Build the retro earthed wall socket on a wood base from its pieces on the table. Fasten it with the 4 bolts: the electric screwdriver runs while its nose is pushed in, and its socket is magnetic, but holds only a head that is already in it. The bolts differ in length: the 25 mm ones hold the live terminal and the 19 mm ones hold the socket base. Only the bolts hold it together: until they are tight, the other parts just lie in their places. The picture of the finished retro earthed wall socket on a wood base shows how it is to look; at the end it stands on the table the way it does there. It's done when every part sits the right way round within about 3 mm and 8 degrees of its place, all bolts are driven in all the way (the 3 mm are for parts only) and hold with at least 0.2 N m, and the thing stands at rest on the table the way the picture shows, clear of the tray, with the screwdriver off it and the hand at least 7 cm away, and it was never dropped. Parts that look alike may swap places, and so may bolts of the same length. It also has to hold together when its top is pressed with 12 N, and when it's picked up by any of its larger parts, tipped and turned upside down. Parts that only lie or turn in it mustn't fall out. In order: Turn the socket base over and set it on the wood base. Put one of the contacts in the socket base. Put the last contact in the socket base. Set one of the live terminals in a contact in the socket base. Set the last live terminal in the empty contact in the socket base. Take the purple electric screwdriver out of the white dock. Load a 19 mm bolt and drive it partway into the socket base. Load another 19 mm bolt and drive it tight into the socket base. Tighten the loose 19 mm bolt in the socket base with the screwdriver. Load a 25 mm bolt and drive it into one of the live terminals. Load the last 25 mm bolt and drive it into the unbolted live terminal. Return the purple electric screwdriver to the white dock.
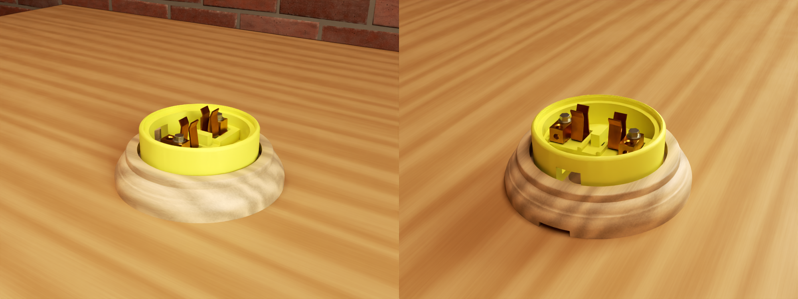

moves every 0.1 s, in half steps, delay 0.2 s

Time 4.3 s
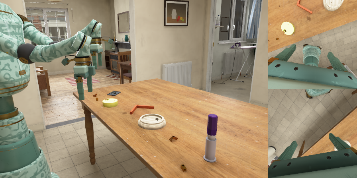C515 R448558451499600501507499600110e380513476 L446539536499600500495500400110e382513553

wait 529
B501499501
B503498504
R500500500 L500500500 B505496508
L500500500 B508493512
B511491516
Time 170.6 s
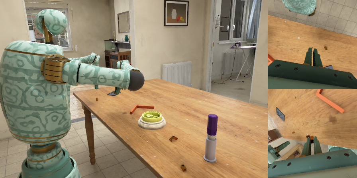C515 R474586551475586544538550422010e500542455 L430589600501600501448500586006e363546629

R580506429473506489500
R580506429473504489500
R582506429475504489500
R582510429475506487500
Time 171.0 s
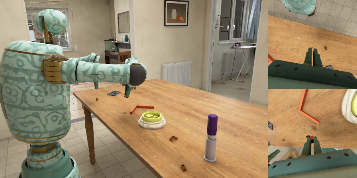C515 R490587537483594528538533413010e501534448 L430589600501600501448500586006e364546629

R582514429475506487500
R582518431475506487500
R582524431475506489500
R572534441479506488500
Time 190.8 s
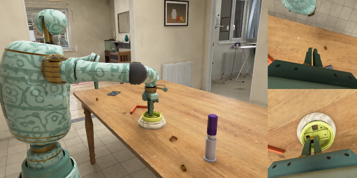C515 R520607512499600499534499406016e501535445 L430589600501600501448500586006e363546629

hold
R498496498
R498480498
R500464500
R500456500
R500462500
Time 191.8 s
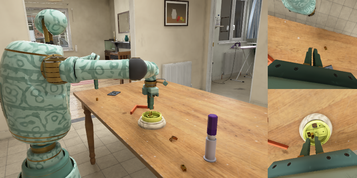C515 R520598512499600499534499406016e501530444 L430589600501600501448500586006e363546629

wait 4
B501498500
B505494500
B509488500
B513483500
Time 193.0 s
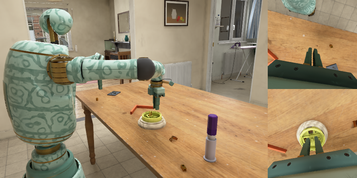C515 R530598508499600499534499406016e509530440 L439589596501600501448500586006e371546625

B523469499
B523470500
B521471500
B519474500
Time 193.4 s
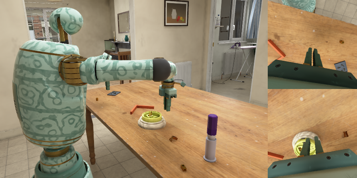C515 R546598501498600499534499406016e527530433 L455589589501600501448499586006e389546618

B516479500
B513484500
B509489500
B504494500
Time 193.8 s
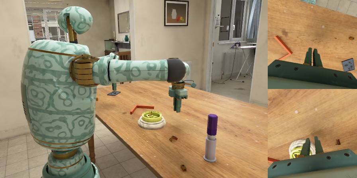C515 R557598496498600499534499406016e537530428 L466589585501600501448499586006e400546614

hold
hold
R498498500
hold
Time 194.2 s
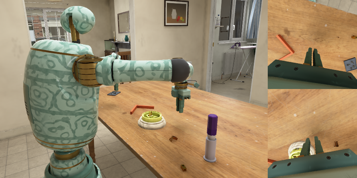C515 R558598495499600499534499406016e539530428 L467589584501600501448500586006e401546613

hold
hold
hold
hold
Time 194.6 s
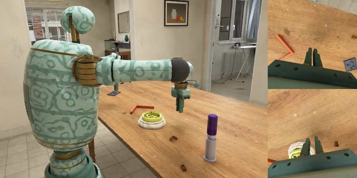C515 R558598496499600499534499406016e539530428 L467589584501600501448500586006e401546613

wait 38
R500498500500500500507
R494498491
R487500478
R481502455
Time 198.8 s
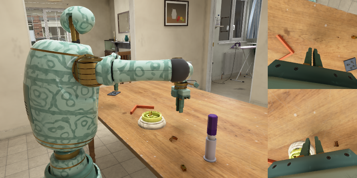C515 R558598496498600499534499406023e539530427 L467589584501600501448500586006e401546613

R471502434502502498500
R464502420
R458502412500502498500
R457504409500502498500
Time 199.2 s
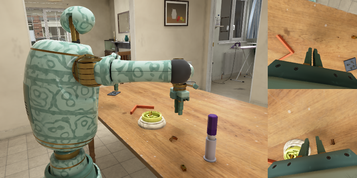C515 R553599485500600499533500406023e537530413 L468589584501600501449500586006e401546613

R457506407
R461514416500502500500
R468528433500502500500
R479536457
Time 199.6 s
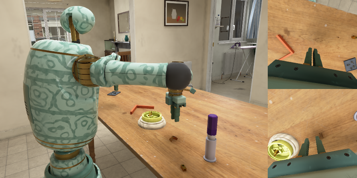C515 R545600466502600500532500405023e529531395 L467589584501600501448500586006e401546613

R490536482
R497524496
hold
R500502500
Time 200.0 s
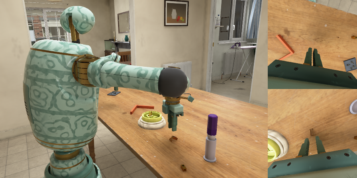C515 R541607459502600500531500405023e527533390 L467589584501600501448500586006e401546613

hold
hold
hold
hold
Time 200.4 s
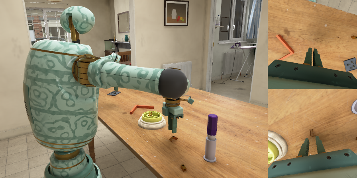C515 R541608459501600500531499405023e527533390 L467589584501600501448500586006e401546613

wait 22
R498508498
R498520498
R498530498
R500534498
R500530498
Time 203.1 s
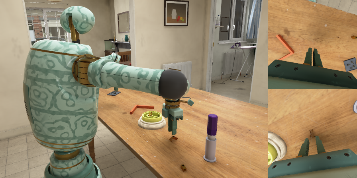C515 R541611459501600500531499405023e527535391 L467589584501600501448500586006e401546613

R500522498
R498510500
hold
R500500500
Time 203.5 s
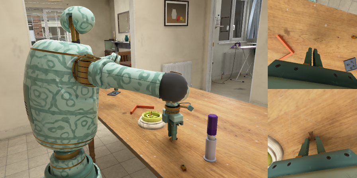C515 R541616459501600500531499405023e527537392 L467589584501600501448500586006e401546613

R500500500500500500486
hold
hold
hold
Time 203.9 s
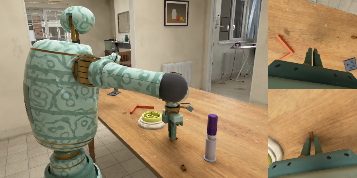C515 R541616459501600500531499405014e527537392 L467589584501600501448500586006e401546613

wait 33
R500494498 L503498495498494500515
R500482498 L513498483492482502500
R497466505504494501500 L526496466482466504500
R489454518512480500500 L538496446473444505500
R481450536522462498500 L550494431467428509500
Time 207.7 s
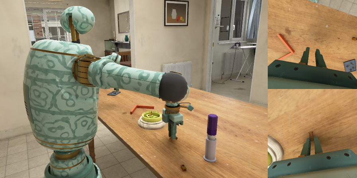C515 R541614459501600500531500405014e527536391 L469589582500600497441502581021e405546613

R472454553533444493500e488486482 L554494424462422516500
R466460564541432490500 L558492421462422522500
R463462571544428485500 L558492421461424528500
R463462573545428481500 L558492421460424532500
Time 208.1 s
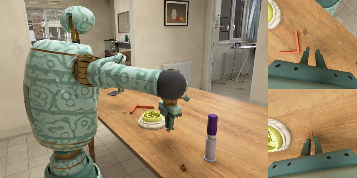C515 R537605467502598518559514421014e525533387 L479588569499596473409510540021e415547611

R463460573546430475500 L556494424460426536500
R463460571547432470500 L558494421461428540500
R465462568546436466500 L557492419460432545500
R467468562544444467500 L555492418459434549500
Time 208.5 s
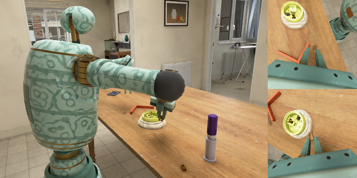C515 R529597481499588548592519466014e523534385 L491587553498584447401490487021e426550607

R475474548535458473500 L555492420460438553500
R484482532523472481500 L555492420458442557500
R491492516512486489500 L556492422457446560500
R497496505 L556492424457450562500
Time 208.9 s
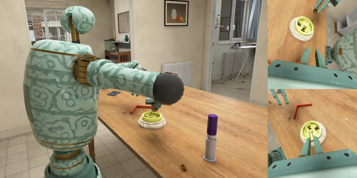C515 R524591493495573569600502505014e523536385 L502586536500565424427448455021e436555601

L558494423456456566500
L556496422458462565500e541550441
L548500423465470558500e532562435
L535504430474478542500e522558438
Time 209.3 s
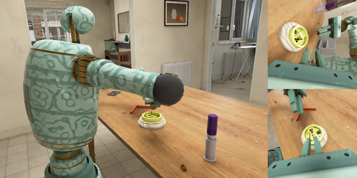C515 R523590494495570571600499508014e523536385 L514585520504540409476412460021e445562591

L518506446484488522500
L507506464
L501506484
hold
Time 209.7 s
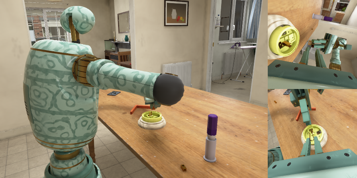C515 R523590494495570571600499508014e523536385 L520586507507526404505404474021e449570582

hold
hold
hold
hold
hold
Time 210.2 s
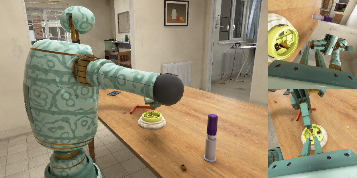C515 R523590494495570571600499508014e523536385 L520586506507526404504404474021e449570582

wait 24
L502500491
L504502481502502500500
L505504473
L504506469
L503506473
L502504481
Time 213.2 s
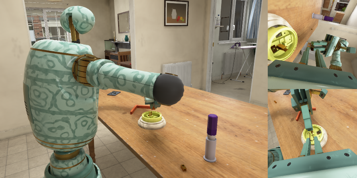C515 R523590494495570571600499508014e523536385 L521587501506527404504404473021e451571579

L500502490
hold
hold
L498498500500500500486
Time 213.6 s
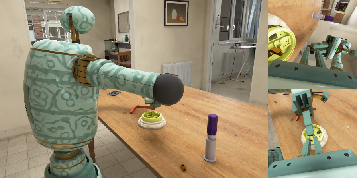C515 R523590494495570571600499508014e523536385 L522588498507527404504404473021e452571577

hold
hold
hold
R500500500
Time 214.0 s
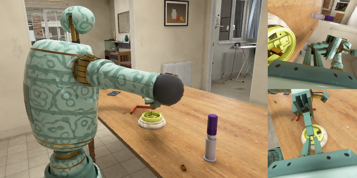C515 R523590494495570571600499508014e523536385 L522588498507527404504404473010e452571577

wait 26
R500500500500500500514
R500500500500500500508
hold
L500500500
R497494496
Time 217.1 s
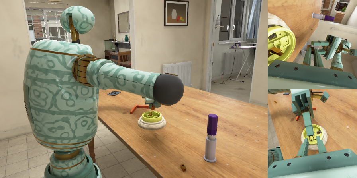C515 R523590494495570571600499508022e523536385 L522588498507527404504404473010e452571577

R498484488
R506478470496500499500
R520482445484500499500
R532490424473500499500
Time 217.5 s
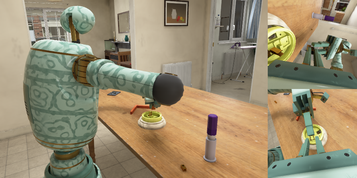C515 R523588492495570571600499508022e521535382 L522588498506527404504404473010e452571577

R541498410465500497500
R546504403458500496500 L498500502501502496500
R550508402455500497500 L498498509507506484500
R550510402453500497500 L498500513518512470500
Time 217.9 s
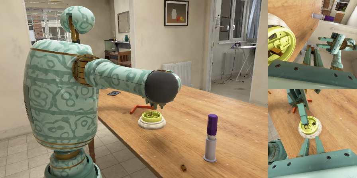C515 R531587476496583555600499508022e516531376 L522588498506527404503404473010e452571577

R550508400452500495500e500486500 L500504510530522447500
R548508403454500495500 L501506506540534433500
R547506407456500496500 L501506504543544428500
R541506420461500498500 L501508504543550430500
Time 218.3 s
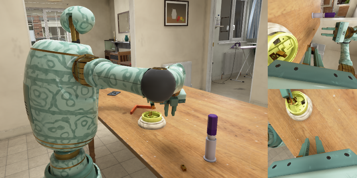C515 R541588456499596526600499508022e515529375 L522589500505540408473412460010e454567577

R533504442469500498500 L501508504542554435500
R521502463481500498500 L501508506542556437500
R509500482489500498500 L501506504541560439500
L499508504540566443500
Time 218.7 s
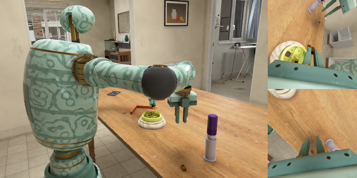C515 R548590442500600505600499508022e516528376 L522590501500562422427446457010e458563576

L499508506539570449500
L499508506540572453500
L499506506539576458500
L499506504539578462500
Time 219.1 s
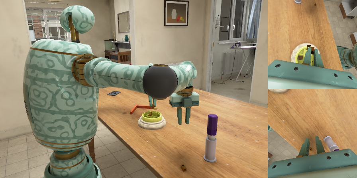C515 R550590440501600500600499509022e516528377 L523592503498582443401491490010e463557571

L501508504540580468500
L501508504539582472500
L501508504538584478500
L499514506536580485500
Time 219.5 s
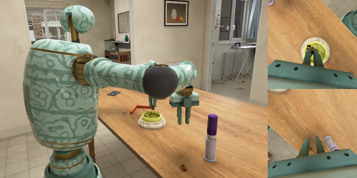C515 R550590440501600500600499509022e516528377 L524593504499596474417514553010e470551563

L499526504531570492500
L498538502524552495500
L498542500512526498500
L498534500
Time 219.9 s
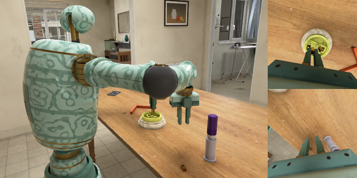C515 R550590440501600500600499508022e516528377 L525598504500600498458502591010e473550555

L498518500
hold
hold
hold
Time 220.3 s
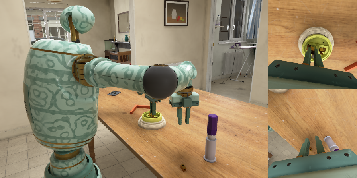C515 R550590440501600500600499509022e516528377 L525603504501600501464500593010e472553554

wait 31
L500502500
L502510500502502500500
L502514500
L500512500
L500508498
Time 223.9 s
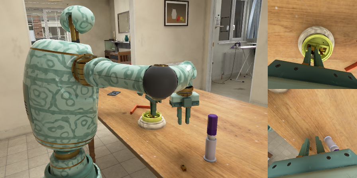C515 R550590440501600500600499508022e516528377 L525605504501600502465499594010e472554553

hold
hold
hold
L498500500
hold
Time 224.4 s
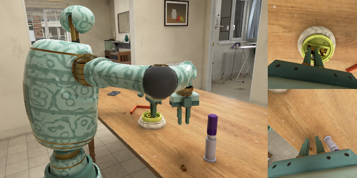C515 R550590440501600500600499508022e516528377 L525606504501600502465499594010e472555553

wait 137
L500500500500500500514
L500500500500500500506
hold
L498498498
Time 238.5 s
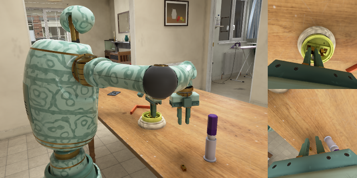C515 R549590440501600500600499508022e516528377 L525606504501600501465499594024e472555553

L498496498
L498484500
L496468503
L489454516498498500500
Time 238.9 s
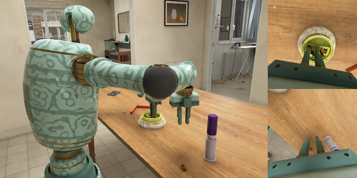C515 R550590440501600500600499508022e516528377 L525606504501600501465499594016e472554553

L476450531496494503500
L458460557493490505500
L442474577489488506506
L434484589489486508500
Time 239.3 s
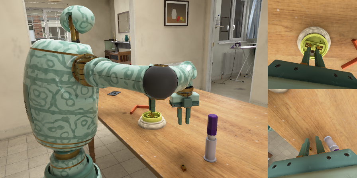C515 R550590440501600500600499508022e516528377 L522597508500600500462500593016e470549563

L434490591490486510500
L434494589490486510500e435508592
L434496589490486510500
L432498591490486512500
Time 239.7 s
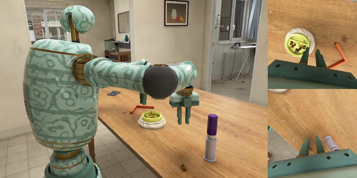C515 R549590440501600500600499508022e516529377 L509594526496600492453505588022e458550584

L433500593490486512500
L430504591490486510500
L430504589490486510500
L430504589490486512500
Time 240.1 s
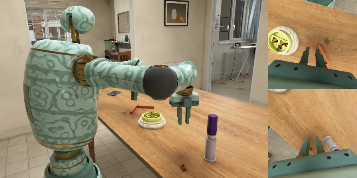C515 R550590440501600500600499508022e516529377 L495594545491598484444509583022e441550600

L432504587490486512500
L432506587490486512500
L434506587490486512500
L434506587490486512500
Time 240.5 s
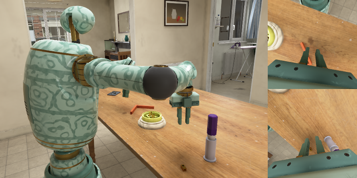C515 R550590440501600500600499508022e516529377 L481595563486596476436510576022e421549609

L434506587492488512500
L435506584492488512500
L435506584492488512500
L436506586492486512500
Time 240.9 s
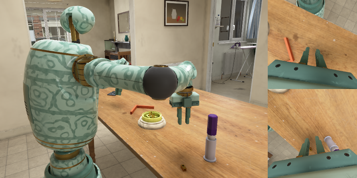C515 R549590440501600500600499508022e516529377 L467596581482593468428510569022e404546613

L432508587493488514500
L434508587493488514500
L437508584492488512500
L439510585492488512500
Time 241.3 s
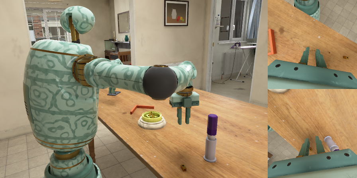C515 R549590440501600500600499508022e516529377 L455598597478589461422508562022e395544613

L438514588494488513500
L436518586494488513500
L435520584494490513500
L440528567494492513500
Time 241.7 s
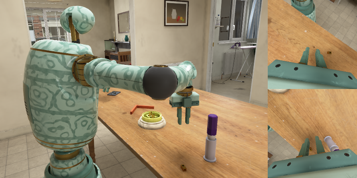C515 R549590440501600500600499508022e516529377 L440601617474584453415504553022e389542613

L448536547496492511500
L463538518
L479532496
L492518489
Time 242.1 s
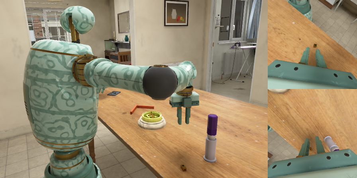C515 R550590440501600500600499508022e516529377 L428607630471580447412499547022e391545612

L499506494
hold
hold
hold
